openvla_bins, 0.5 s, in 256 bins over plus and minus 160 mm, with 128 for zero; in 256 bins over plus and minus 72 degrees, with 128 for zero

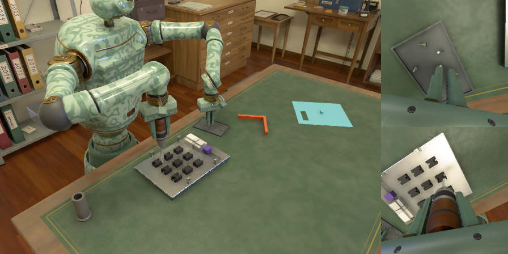R -101 20 984, 1 83 56, -88 27 -38, 38. L 90 -22 1334, 1 83 56, -95 18 -25, 8. Base. Camera 775, -1 -82 -57

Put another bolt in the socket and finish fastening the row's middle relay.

128 128 128 128 128 128 64 126 109 115 128 128 128 70 128 128 128
